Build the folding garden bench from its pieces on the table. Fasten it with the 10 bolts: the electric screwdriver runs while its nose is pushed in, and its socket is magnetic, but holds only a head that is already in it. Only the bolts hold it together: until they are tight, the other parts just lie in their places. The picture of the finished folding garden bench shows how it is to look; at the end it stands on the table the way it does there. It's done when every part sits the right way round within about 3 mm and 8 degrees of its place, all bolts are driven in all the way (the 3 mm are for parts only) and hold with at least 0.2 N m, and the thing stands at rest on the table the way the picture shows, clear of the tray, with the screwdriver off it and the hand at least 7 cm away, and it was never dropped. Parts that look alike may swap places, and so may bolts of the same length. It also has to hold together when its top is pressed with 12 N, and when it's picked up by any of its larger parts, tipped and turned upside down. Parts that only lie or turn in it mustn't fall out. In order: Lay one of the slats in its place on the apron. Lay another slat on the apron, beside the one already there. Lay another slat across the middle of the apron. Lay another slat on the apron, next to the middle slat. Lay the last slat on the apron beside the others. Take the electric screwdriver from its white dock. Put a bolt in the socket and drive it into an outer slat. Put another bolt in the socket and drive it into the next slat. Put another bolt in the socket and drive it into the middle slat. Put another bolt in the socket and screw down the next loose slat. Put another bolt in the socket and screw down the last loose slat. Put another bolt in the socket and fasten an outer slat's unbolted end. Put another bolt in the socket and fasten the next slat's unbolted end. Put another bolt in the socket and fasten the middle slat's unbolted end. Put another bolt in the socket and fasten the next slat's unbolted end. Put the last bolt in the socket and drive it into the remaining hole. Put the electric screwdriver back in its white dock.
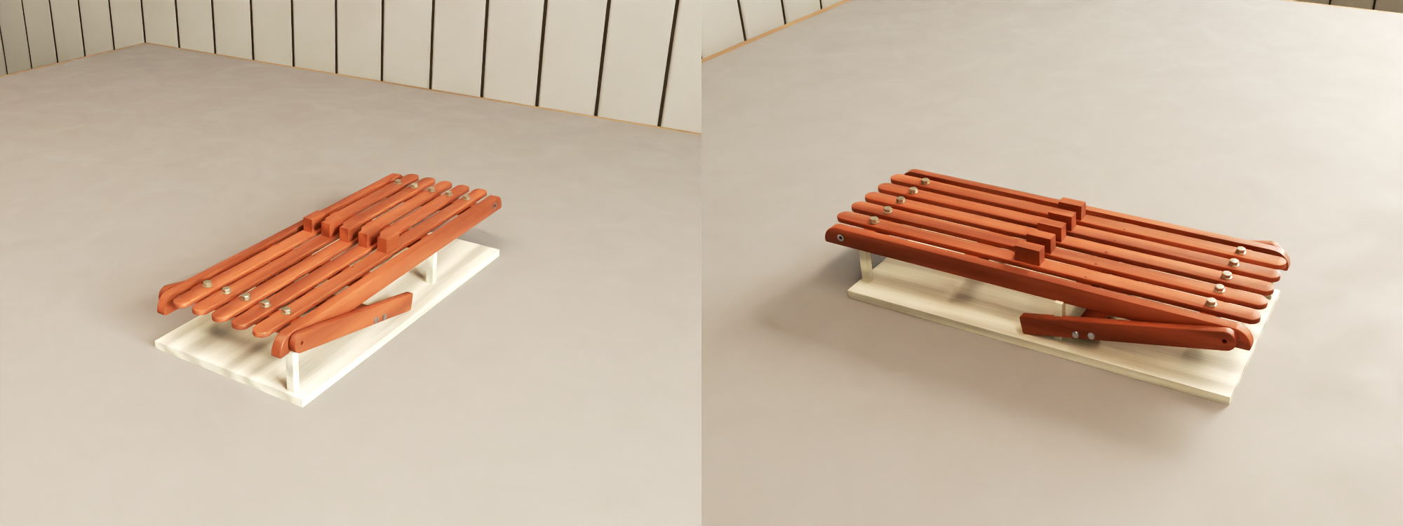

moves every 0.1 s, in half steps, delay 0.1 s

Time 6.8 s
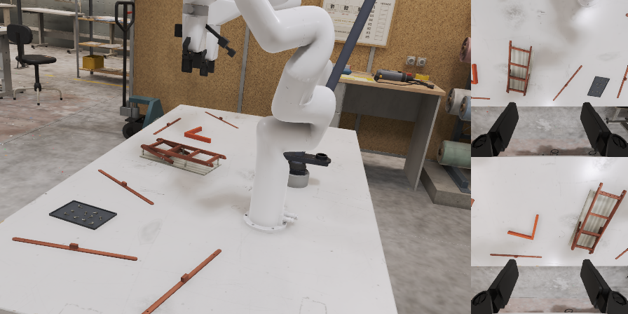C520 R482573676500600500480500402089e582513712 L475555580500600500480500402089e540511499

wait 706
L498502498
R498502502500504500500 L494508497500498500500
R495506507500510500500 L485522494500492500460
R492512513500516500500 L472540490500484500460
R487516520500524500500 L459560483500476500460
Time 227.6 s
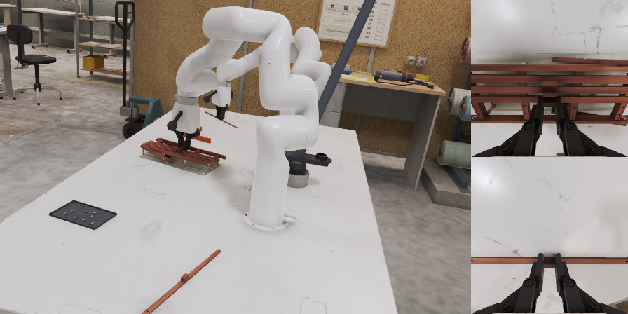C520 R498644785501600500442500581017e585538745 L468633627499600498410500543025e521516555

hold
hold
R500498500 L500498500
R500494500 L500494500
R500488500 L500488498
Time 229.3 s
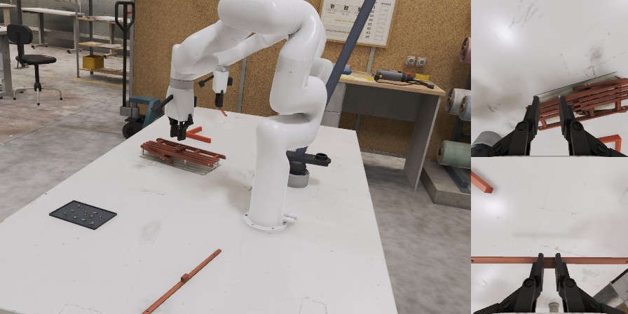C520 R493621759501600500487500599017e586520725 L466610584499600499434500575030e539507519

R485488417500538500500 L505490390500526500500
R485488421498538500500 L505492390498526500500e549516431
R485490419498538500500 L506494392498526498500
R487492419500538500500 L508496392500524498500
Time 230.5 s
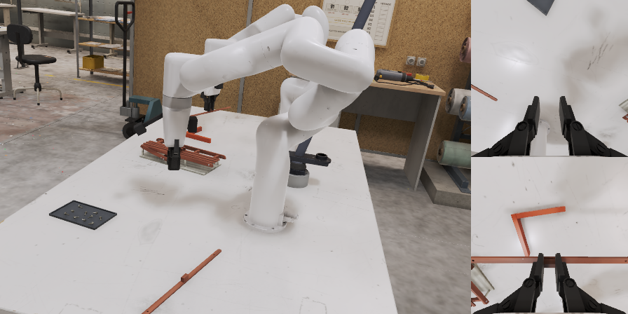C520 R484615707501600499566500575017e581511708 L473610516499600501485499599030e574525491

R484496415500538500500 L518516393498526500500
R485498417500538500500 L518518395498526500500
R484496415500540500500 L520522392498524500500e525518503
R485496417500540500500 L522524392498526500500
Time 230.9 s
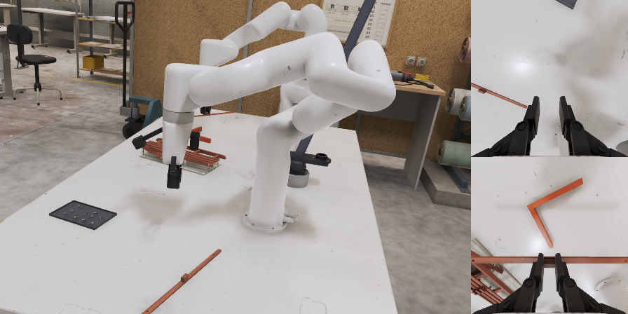C520 R481615692501600499583500556017e576509703 L476614496499600501503499600030e582530491

R485498417500538502500 L522526394498526500500
R485502421498538502500 L521528398498524500500e505508495
R484502415498538500500 L524534398498524498500
R483502418500538500500 L527538403498526500500
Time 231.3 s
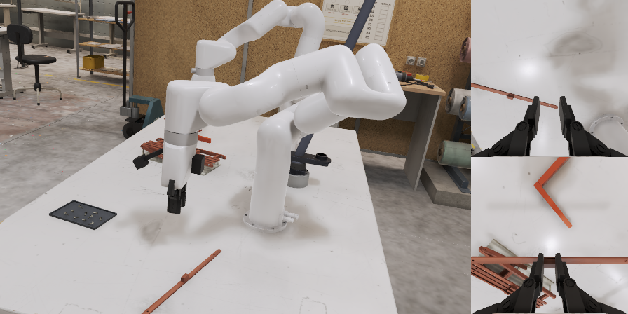C520 R478615672500600499596500527017e571508696 L482621472500600501523499597030e584532490

R485504417500538500500 L530544405498526500500e502514484
R485508419500538500500 L528548411498526500500
R485510417500538500500 L527554420498524500500
R485510417500538502500 L524554436498520500500
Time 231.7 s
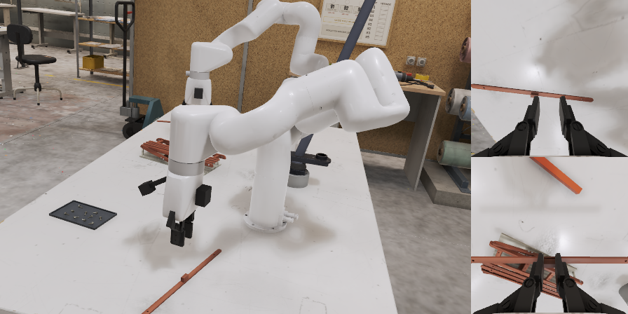C520 R475616657501600500600499502017e564508686 L487630455500600501540499592030e583535486

R485512419498538502500 L517546461498514500500
R485518421498538500500 L511536476498508500500e500514484
R487526431500536500500 L505520489498504500500
R488534439500534500500 L499510496
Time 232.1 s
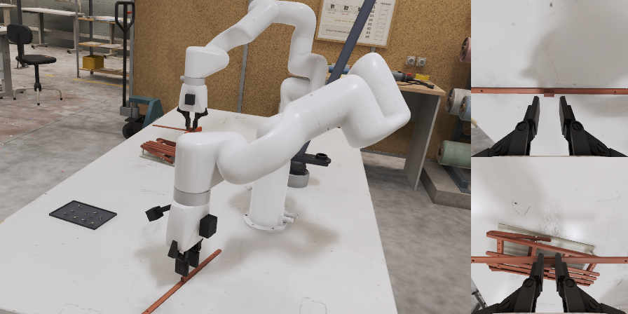C520 R471620638500600500596499471017e557509676 L491639447500600500548499588030e583538482

R492540457500526500500
R494538473498518502500
R498534484500508502500e490510469
R497528496
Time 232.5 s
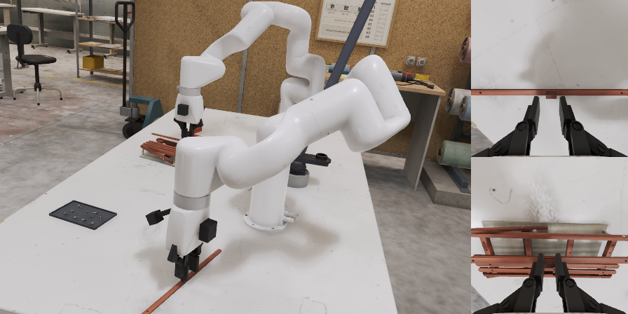C520 R470628631500600500591500458017e552512668 L491639447500600500548500588030e583538482

R500518500
R500508502
R502504500
hold
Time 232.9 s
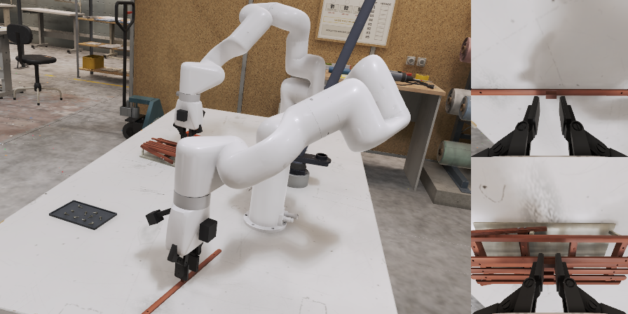C520 R470631631500600500591500458017e552513666 L491639447500600500548500588030e583538482

hold
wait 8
R500500500500502500500
hold
hold
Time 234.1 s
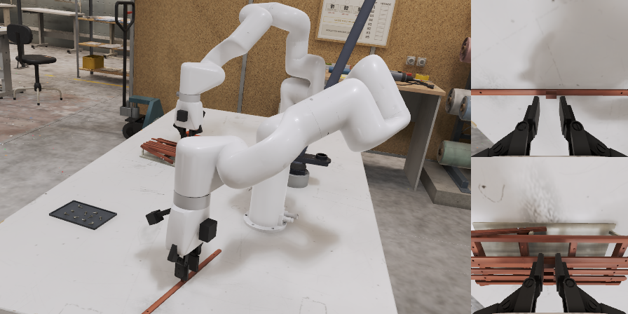C520 R470631631500600500590500457017e552513666 L491639447500600500548500588030e583538482

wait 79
R498502502 L500502502
R498504502498498500500 L501506504500500502500
R498504502 L501514504
R500504500 L503518504
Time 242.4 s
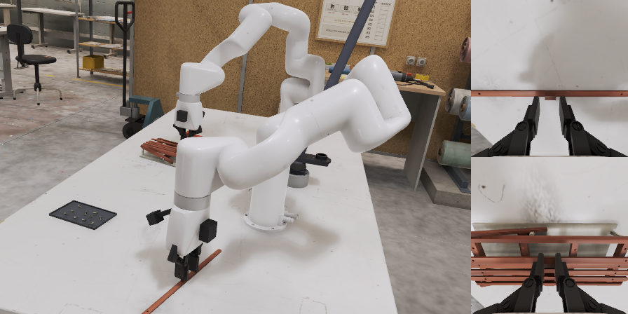C520 R470631632500600499591500458017e551513666 L491641447499600500548500588030e583538482

R500506500 L500516502
R500506500 L500512500
R500504500
R502504500 L500502500
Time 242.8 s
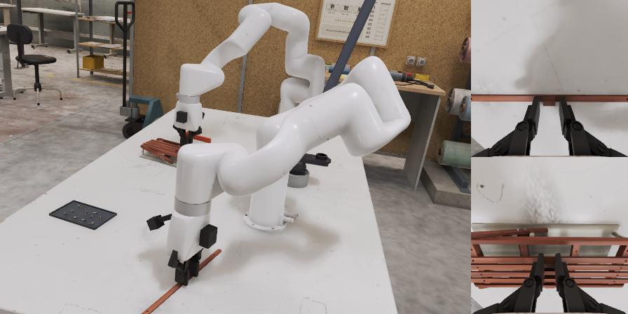C520 R470632632500600499590500457017e551513666 L491643448499600500548500588030e582539481

hold
R500504500500500500500
R500504500
L500500500502500500479
hold
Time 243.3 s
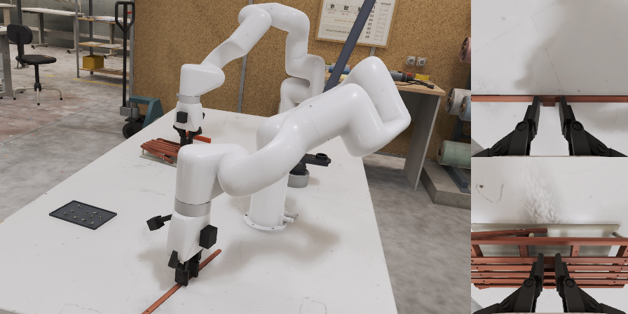C520 R470632631500600499590500457017e551513666 L491644448499600500548500588030e582539481

L500500500500500500500
hold
hold
hold
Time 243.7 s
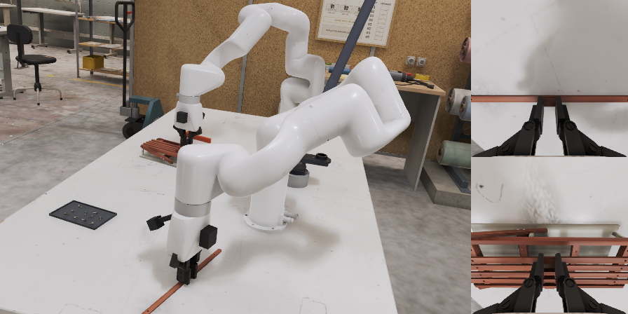C520 R470632631500600499590500457017e551513666 L491644448499600500548500588017e582539481

hold
hold
hold
hold
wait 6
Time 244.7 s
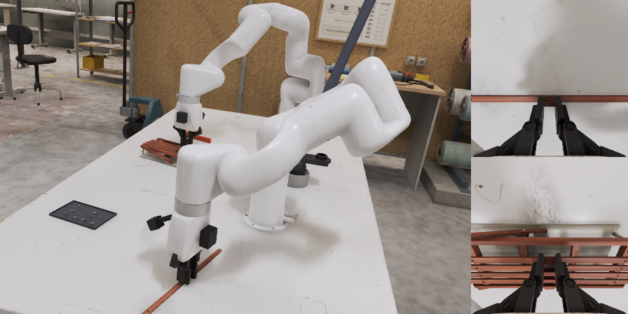C520 R470632631500600499590500457017e551513665 L491644448499600500548500588017e582539481

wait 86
R500502500500500500514
R500502500500500500513
hold
hold
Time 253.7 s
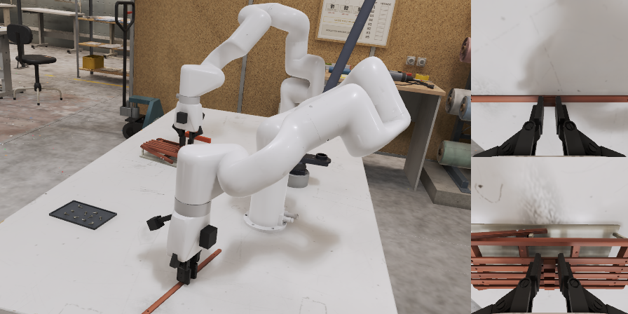C520 R470633632500600499590500457032e551513665 L491644448499600500548500588017e582539481

L500498500
R500496500 L500496500
R500490500 L500490500
R499478504 L500480500
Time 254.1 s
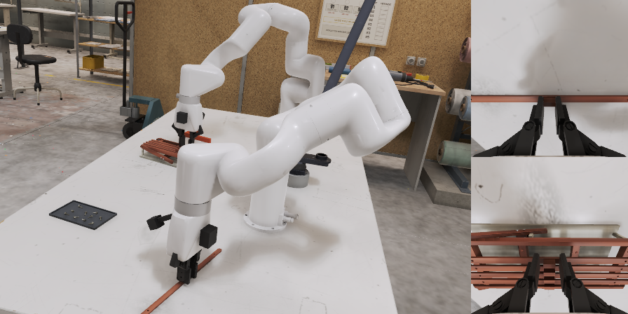C520 R470632632500600499590500457030e551513666 L491643448499600500548500588017e583539481

R498466512500498500500 L498466500
R498450531500494500500 L493454505500498500500
R499440551500490500530 L486446514500494500500
R504440572500486500500 L478446533502488500500e500488514
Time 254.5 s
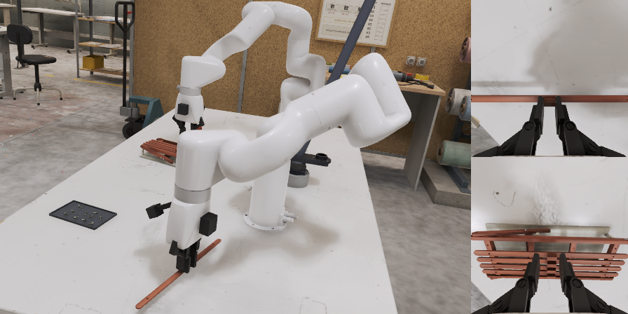C520 R470622638499600499592500461030e556510674 L490634449499600500546501589017e584536485

R512444585502484500500 L467448553502484500500
R519450594502484498500 L459458572500480498500
R527454593500484498500 L457466585500476498500
R534456600500484498500 L459472596500474500500e482482504
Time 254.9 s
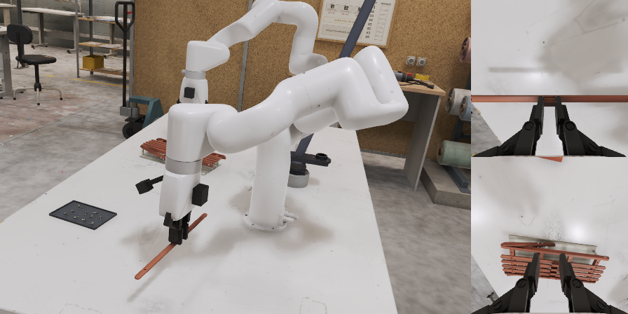C520 R474611657499600499596500472031e566507690 L482624464500600500533500594017e581532488

R537460596502482500500 L463478596500474502500
R539462598502482500500 L465482602502474500500
R541462597502484498500e567520566 L468482603502474500500e476482499
R541462595502484498500 L472486603500476500500
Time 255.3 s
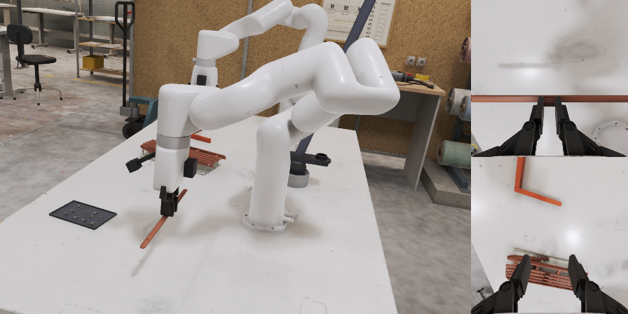C520 R482603677499600499599501485060e581510705 L474620484500600500514500599017e577528488

R545464597502484498500 L476488604500476500500
R549464596500482498500e573534545 L478490606502474500500e468480500
R551466594502482498500 L478488604502474502500
R551464594502484498500e569540529 L480490608500476500500
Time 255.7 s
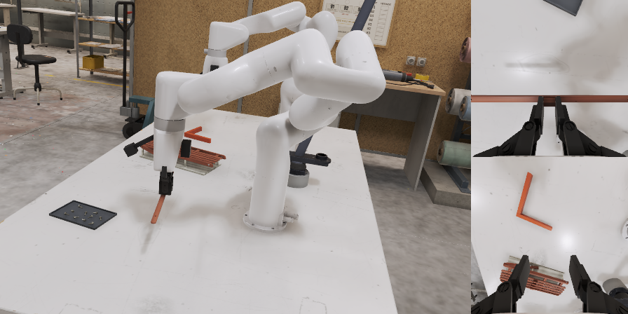C520 R493594699499600499600501500060e597518715 L468617510499600500493500600017e570523489

R555464591502484498500 L481490610500476500500
R555466591502484498500 L482492605502474500500
R557468591502482498500e556540511 L480492608502474502500e444472520
R558468589500484498500 L484494607502474502500
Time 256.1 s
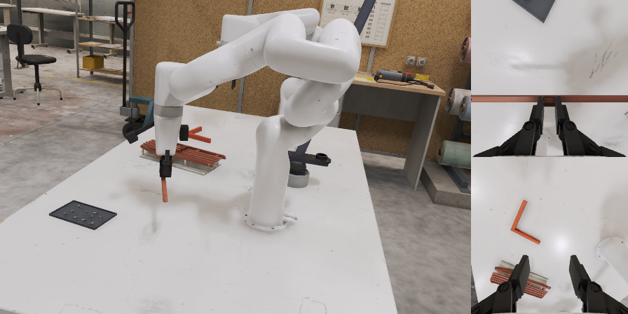C520 R503588716499600499599501510060e610527718 L465616530500600499476501597017e558517493

R558470589500484498500 L486494609502476500500
R560470589502484500500e540536501 L488496607502476500500
R562470588502482500500 L490496608500476500500
R567468592500484498500e534534497 L493498610500474502500
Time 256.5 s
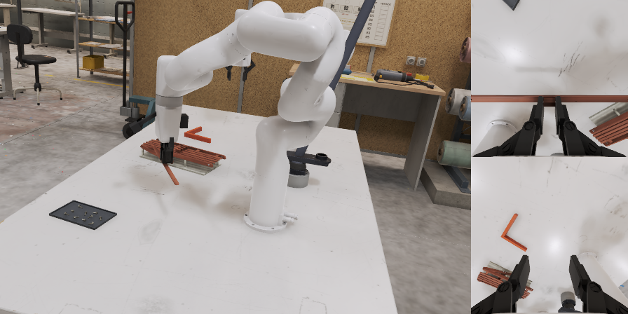C520 R516582735499600499597502522060e621536718 L463615553500600499459501591017e546510503

R566470584502482498500 L494498608502474502500
R568472586502484498500e524526497 L496500607502474500500
R570474583502484498500 L496500607502474500500
R572474583500484498500 L498502607502474500500
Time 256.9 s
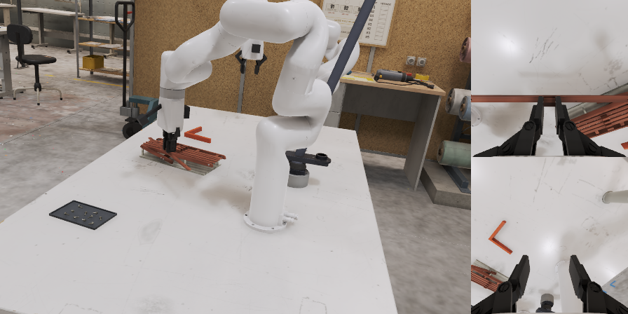C520 R531577753499600499594501534060e626542718 L462615576500600499442501581017e537507517

R574474581500482498500e514518500 L500502607500476502500
R576476581500482498500 L505504608500476502500
R577480578502484500500e510518503 L509506608500476500500
R581480576502484500500 L511506608502474500500
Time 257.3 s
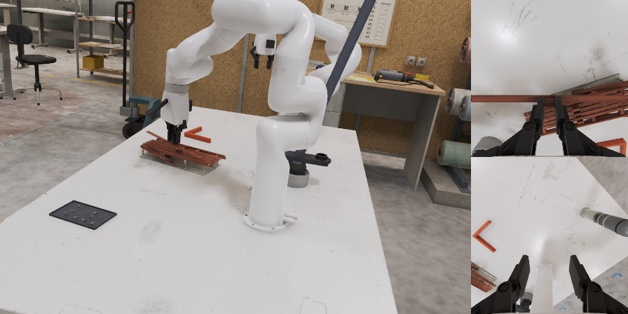C520 R547572770499600499589501546060e629546717 L463616599500600499428501569017e530508532

R582486570500484498500 L512508605502474502500
R584490565502482498500e508514501 L514514605502474502500
R587498563502484500500 L520522604500476500500
R579510548500486498500 L524528590500478500500
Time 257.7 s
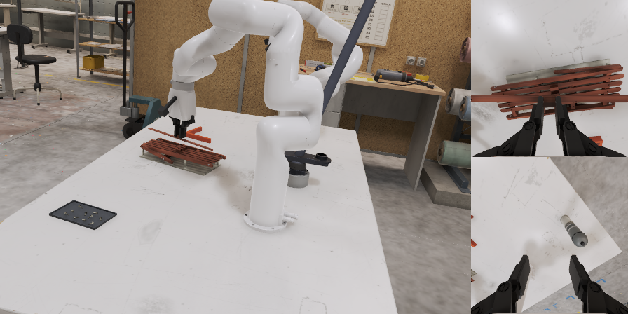C520 R564570784499600499582501557060e631550717 L466619621500600499416500555017e526512547

R569520535500488498500e515524494 L527536577502478500500e498524561
R547526522502490498500 L524540557502484500500
R530526512502494500500 L515538536500490502500
R513516504 L506532515502494502500
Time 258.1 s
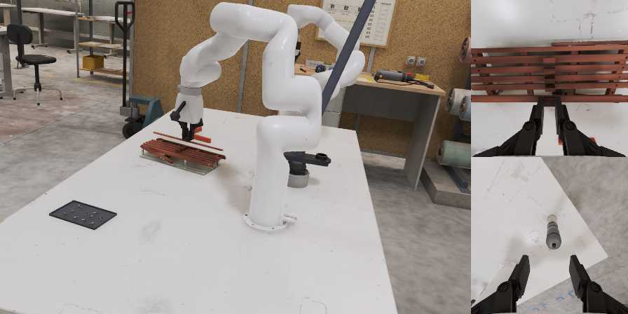C520 R576575789499600499578501563060e634554716 L471628635500600499410500543017e526517558

R506512501 L507526507
R498504500 L498516498
L498508498
hold
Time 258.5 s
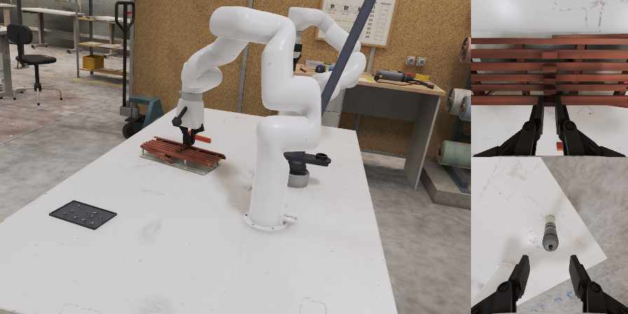C520 R576576790500600500578501563060e635555715 L472631635500600500410500543017e525518559

hold
hold
hold
hold
hold
L500500500
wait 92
R500502500 L500500500498500500500
R500510500 L503502504
R502524502 L505504505498500500500
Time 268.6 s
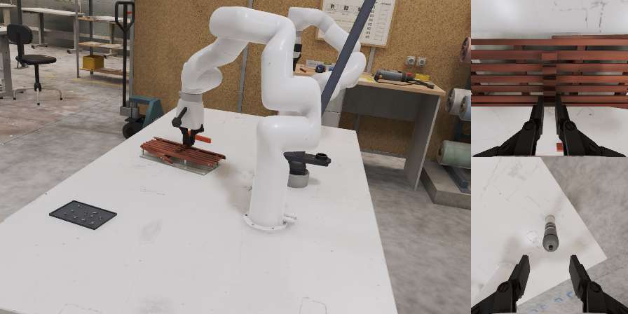C520 R576577790500600500578500563060e635555715 L472631635500600499410500543017e525518560

R502542502 L502506502
R502554502e514532496 L500504500
R500560502 L498504500
R500560502 L500504500
